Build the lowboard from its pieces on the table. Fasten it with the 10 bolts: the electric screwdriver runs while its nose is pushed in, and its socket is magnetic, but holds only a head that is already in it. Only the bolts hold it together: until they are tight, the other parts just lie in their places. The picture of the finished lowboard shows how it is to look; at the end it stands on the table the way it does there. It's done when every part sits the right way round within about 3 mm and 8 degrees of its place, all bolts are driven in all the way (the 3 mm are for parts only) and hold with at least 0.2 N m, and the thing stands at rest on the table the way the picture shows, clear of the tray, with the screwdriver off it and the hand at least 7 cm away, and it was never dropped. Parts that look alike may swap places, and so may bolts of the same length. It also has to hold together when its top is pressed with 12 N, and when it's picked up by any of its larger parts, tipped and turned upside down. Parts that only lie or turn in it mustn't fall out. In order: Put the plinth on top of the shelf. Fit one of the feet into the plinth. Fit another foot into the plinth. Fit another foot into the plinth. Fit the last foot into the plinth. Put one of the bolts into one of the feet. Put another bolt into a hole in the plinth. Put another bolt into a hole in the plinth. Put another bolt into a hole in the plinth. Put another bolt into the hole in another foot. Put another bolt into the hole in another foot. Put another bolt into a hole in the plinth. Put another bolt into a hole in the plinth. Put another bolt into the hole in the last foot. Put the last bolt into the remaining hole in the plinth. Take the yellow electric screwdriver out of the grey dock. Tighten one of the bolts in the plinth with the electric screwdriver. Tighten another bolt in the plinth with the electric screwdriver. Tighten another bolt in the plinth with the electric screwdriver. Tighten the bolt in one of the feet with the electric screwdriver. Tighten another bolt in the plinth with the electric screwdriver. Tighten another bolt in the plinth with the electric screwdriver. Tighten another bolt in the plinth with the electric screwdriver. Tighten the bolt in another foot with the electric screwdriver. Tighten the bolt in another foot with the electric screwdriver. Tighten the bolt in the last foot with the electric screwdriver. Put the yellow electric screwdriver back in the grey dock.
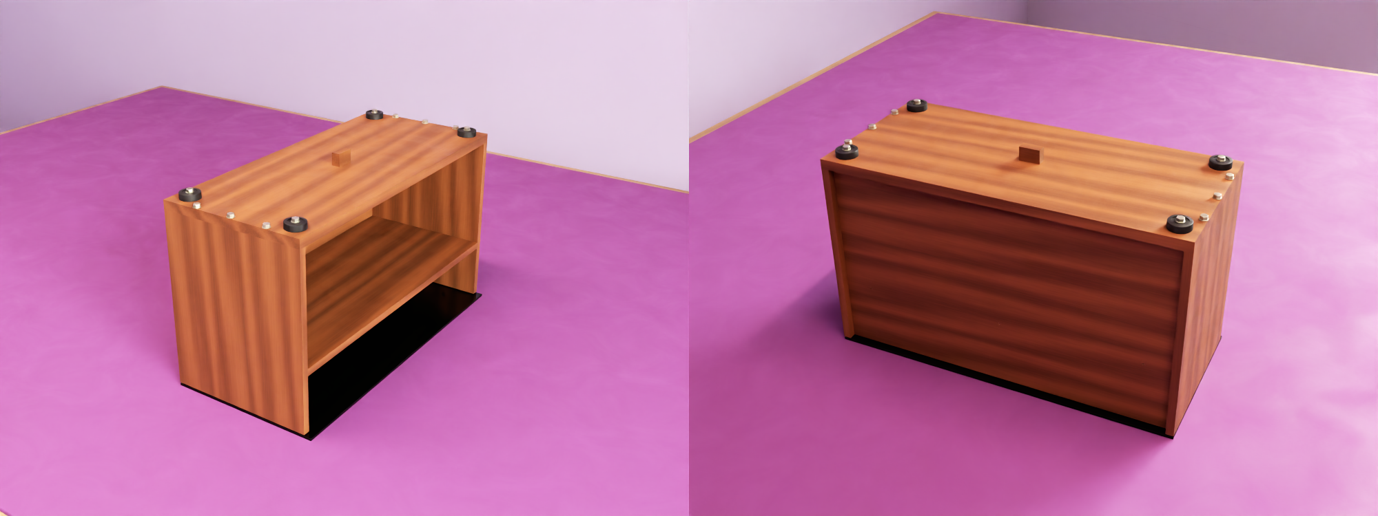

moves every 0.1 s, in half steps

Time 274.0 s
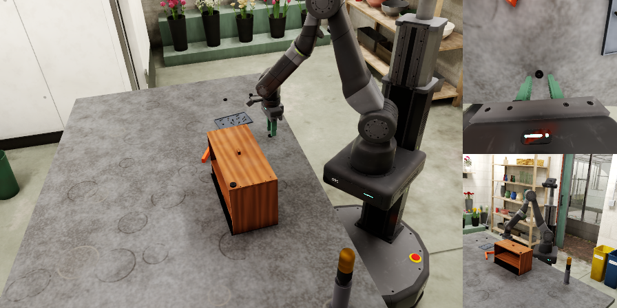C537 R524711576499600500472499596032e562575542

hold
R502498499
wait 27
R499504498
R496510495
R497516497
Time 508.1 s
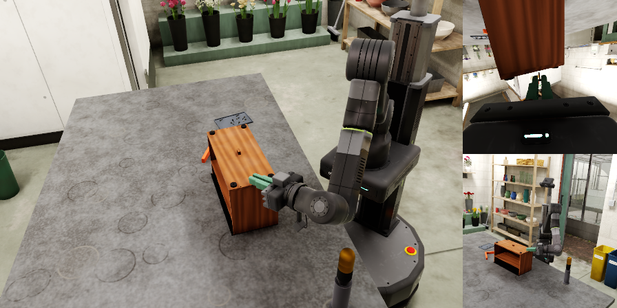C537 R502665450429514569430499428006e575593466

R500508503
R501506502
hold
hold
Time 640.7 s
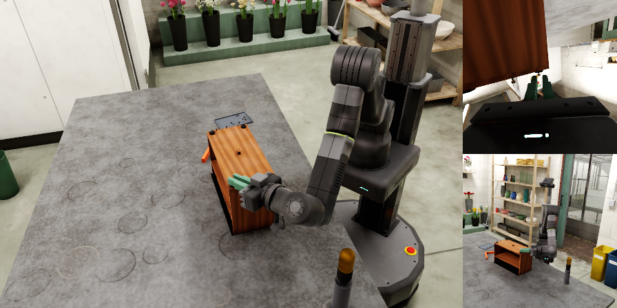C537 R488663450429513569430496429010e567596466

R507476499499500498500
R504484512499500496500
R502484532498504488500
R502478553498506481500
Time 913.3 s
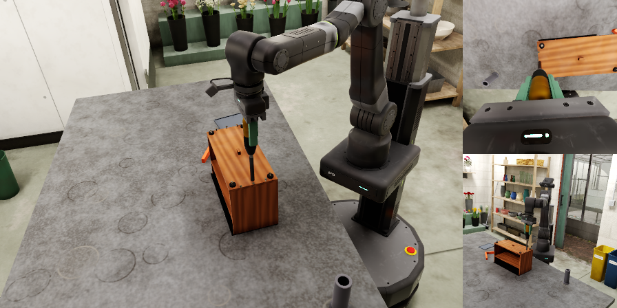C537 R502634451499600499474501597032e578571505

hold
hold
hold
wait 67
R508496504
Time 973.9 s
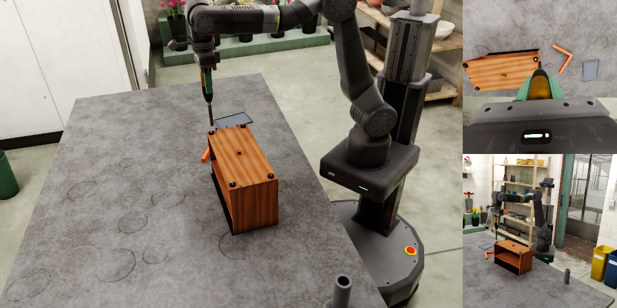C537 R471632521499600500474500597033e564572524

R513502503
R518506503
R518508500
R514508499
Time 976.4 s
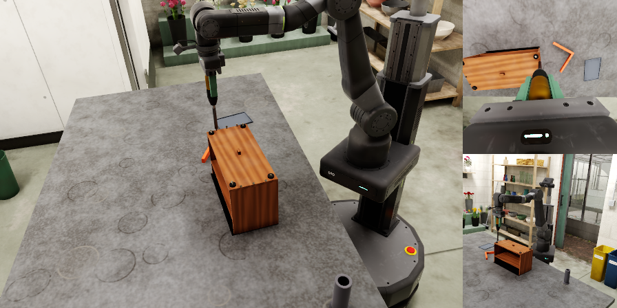C537 R475635521499600500474499597033e567571525

R503504500
R503506500
R503508500
R502510499
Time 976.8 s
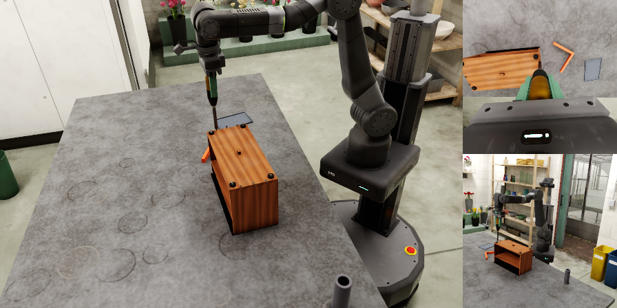C537 R475636521499600500474500597033e567571525

R502510499
R502510499
R503510500
R503510500
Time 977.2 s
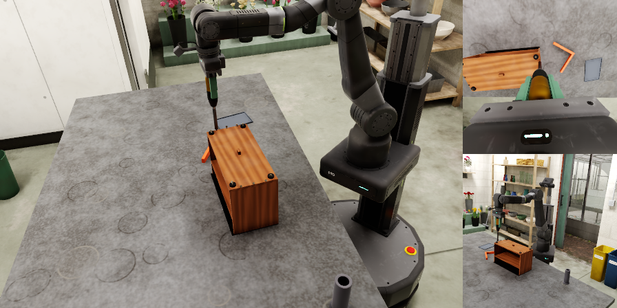C537 R475636521499600500474500597033e567571525

R503510500
hold
R503508500
hold
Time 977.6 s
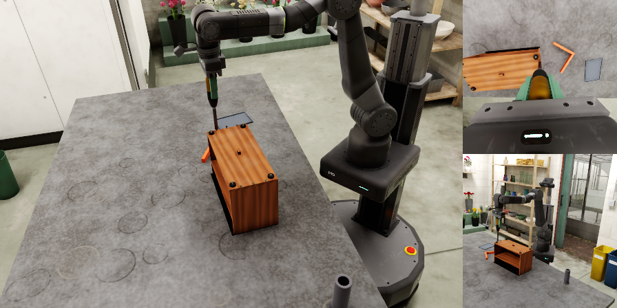C537 R475637521498600500474500597033e567571525

hold
hold
hold
hold
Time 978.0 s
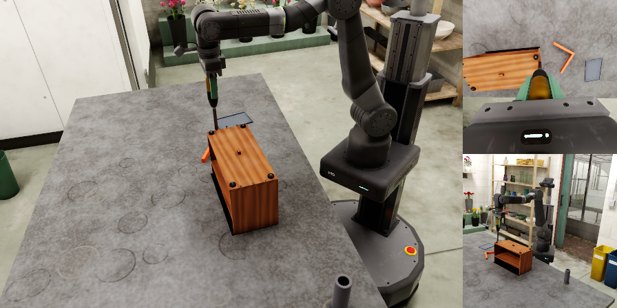C537 R475637521498600500474500597033e567571525

hold
hold
hold
hold
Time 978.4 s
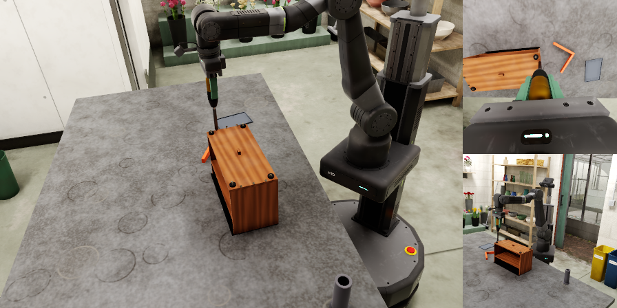C537 R475637521498600500474500597033e567571525

hold
hold
hold
hold
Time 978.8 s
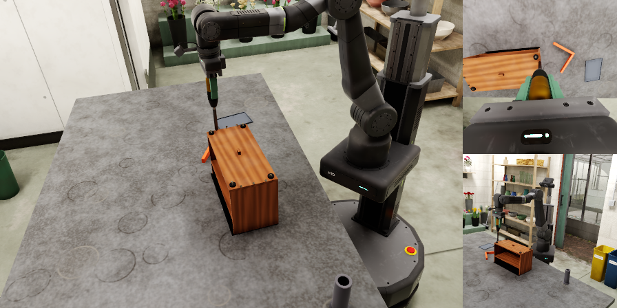C537 R475637521499600500474500597033e567571525

hold
hold
hold
hold
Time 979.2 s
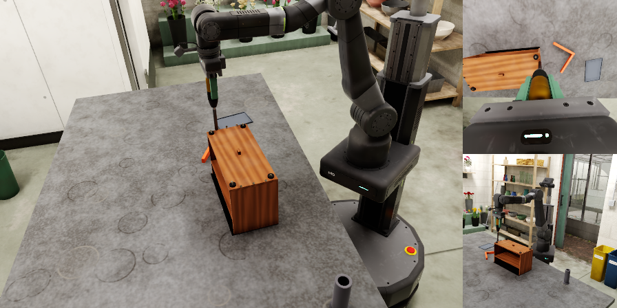C537 R475637521498600500474500597033e567571525

R503508500
hold
R502508499
hold
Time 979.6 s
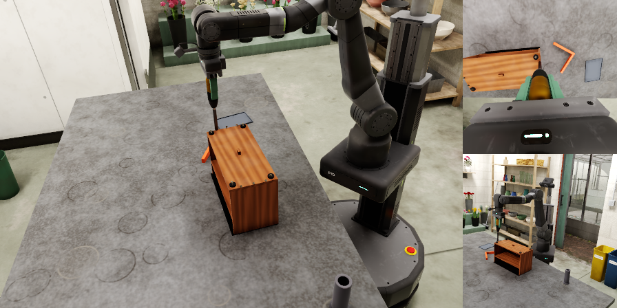C537 R475637521498600500474500597033e567571525

hold
R502506499
hold
hold
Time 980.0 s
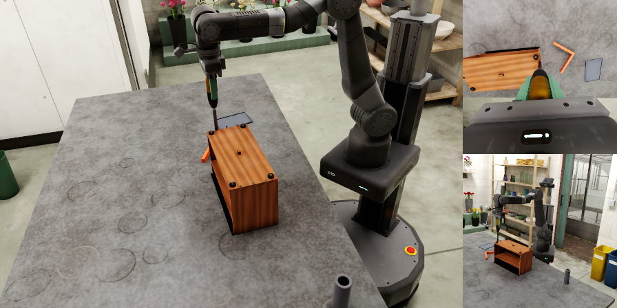C537 R475637521499600500474499597033e567571525

hold
hold
R502508499
hold
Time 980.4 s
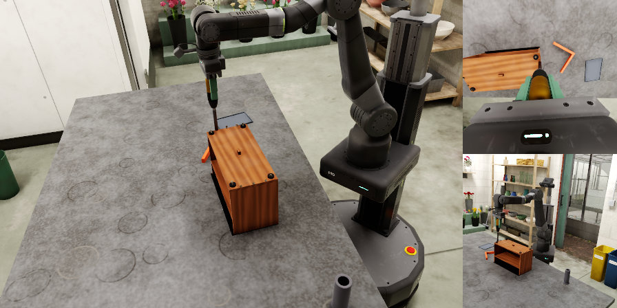C537 R475638521499600500474499597033e567571525

hold
hold
R502508499
hold
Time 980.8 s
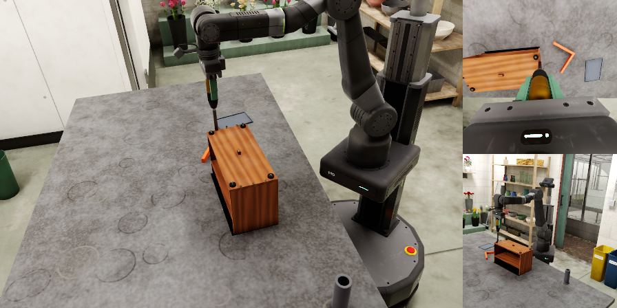C537 R475638521499600500474499597033e567571524

hold
hold
hold
R501506502
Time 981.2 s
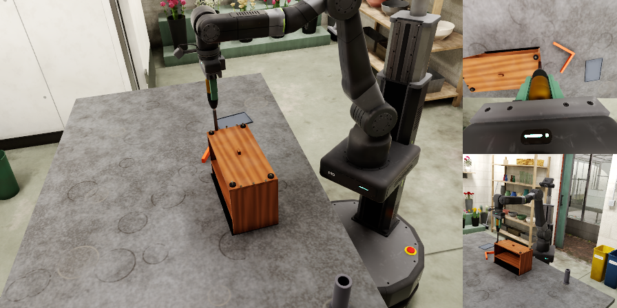C537 R475638521499600500474499596033e567571524

hold
hold
R502506499
hold
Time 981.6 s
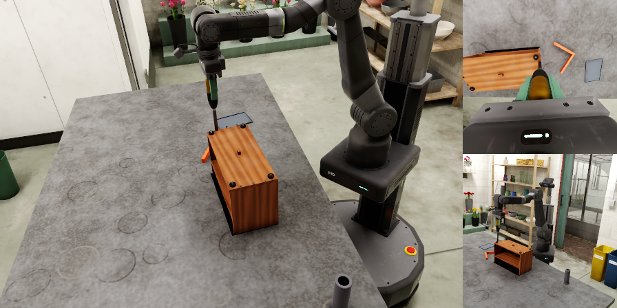C537 R475638521499600500473500596033e567571525

R502508499
hold
hold
R503508497
hold
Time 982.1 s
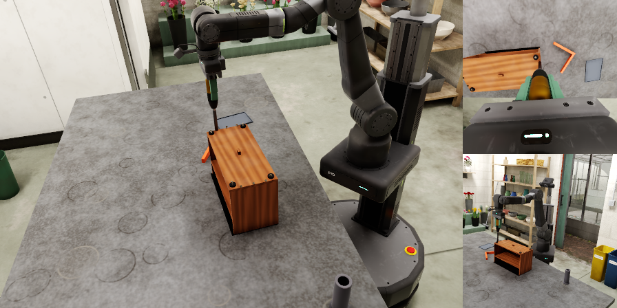C537 R475638521499600500474500597033e567571525

hold
hold
R502508499
hold
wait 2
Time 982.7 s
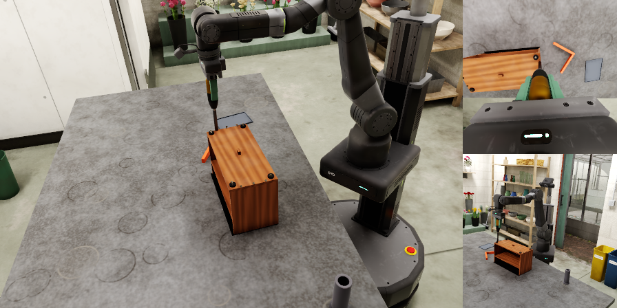C537 R475638521499600500474499596033e567571525

hold
hold
hold
hold
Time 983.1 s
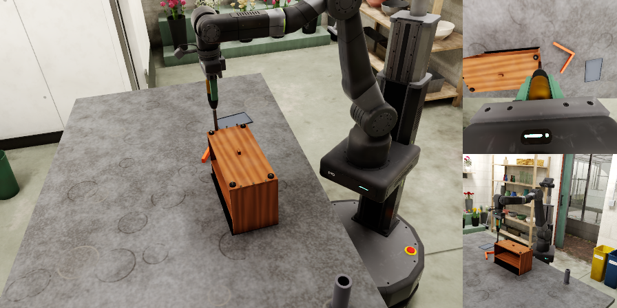C537 R475638521499600500474499596033e567571525

hold
hold
hold
hold
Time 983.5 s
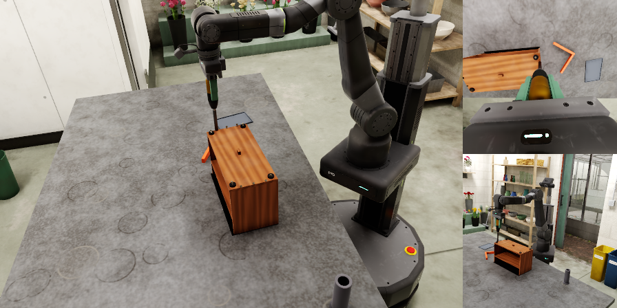C537 R475638521499600500474499596033e567571525

hold
hold
hold
hold
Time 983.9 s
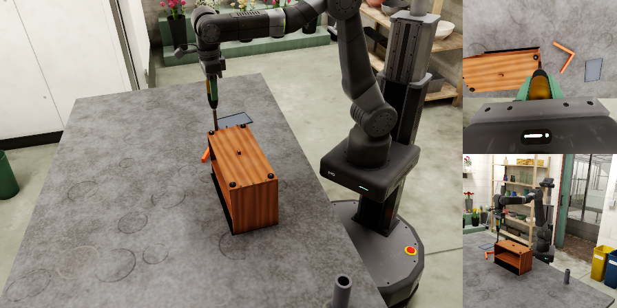C537 R475638521499600500474499596033e567571525

hold
hold
hold
hold
